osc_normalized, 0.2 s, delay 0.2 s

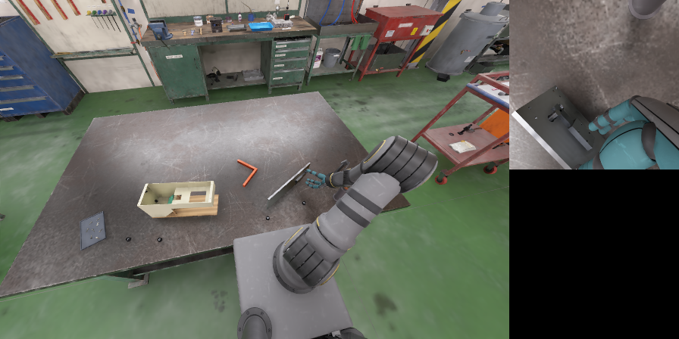R 409 -201 880, 80 53 -26, -23 -14 -96, 59, tips 13 8 107, 17 76 108, 3 83 106. Base. Camera 11 143 1551, 58 -12 -80, -20 -98 0

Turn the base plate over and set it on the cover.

[0.048, -0.018, 0.026, -0.114, 0.191, -0.006, -0.03, -0.009, -0.110, 0.003, 0.006, 0.019, -0.014, 0.000, -0.074, -0.006, 0.000, 0.000, 0.000]
